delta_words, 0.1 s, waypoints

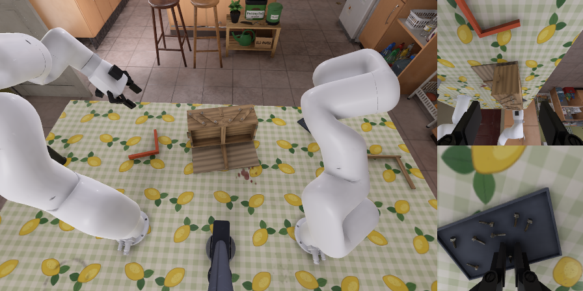R 473 766 623, 0 100 0, 25 0 -97, 11. L -325 540 582, 57 82 -2, 4 0 100, 75. Camera 796, 0 83 55, 100 0 0

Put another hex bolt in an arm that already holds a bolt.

R right 4 down 3 away 1 tipaway 0 L right 0 tipaway 0
